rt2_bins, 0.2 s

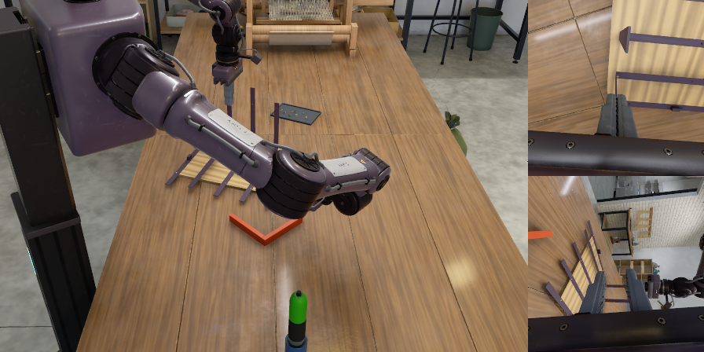R 382 -160 922, -34 92 -17, -6 16 99, 25. L 480 263 905, 0 0 -100, -77 -64 0, 1. Base. Camera -184 -1063 1655, 42 71 -57, 86 -51 0

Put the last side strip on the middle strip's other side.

0 128 128 128 128 128 128 198 128 128 126 128 128 128 254 128 128 128
